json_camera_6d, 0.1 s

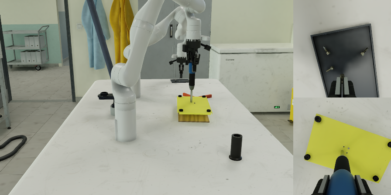R 242 -161 1599, 1 96 28, 24 27 -93, 37. L 270 -174 2368, 1 97 24, 13 -24 96, 2. Camera 1303, -1 -96 -28
{"right": {"position": [0.242, -0.161, 1.599], "rotation": [0.972, -0.075, 0.224, 0.236, 0.271, -0.933], "gripper": 0.037}, "left": {"position": [0.270, -0.174, 2.368], "rotation": [-0.991, -0.021, 0.132, 0.133, -0.238, 0.962], "gripper": 0.002}}

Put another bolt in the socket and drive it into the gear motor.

{"right": {"position": [0.242, -0.155, 1.600], "rotation": [0.972, -0.070, 0.225, 0.236, 0.269, -0.934], "gripper": 0.000}, "left": {"position": [0.272, -0.171, 2.339], "rotation": [-0.927, -0.061, 0.371, 0.376, -0.185, 0.908], "gripper": 0.000}}
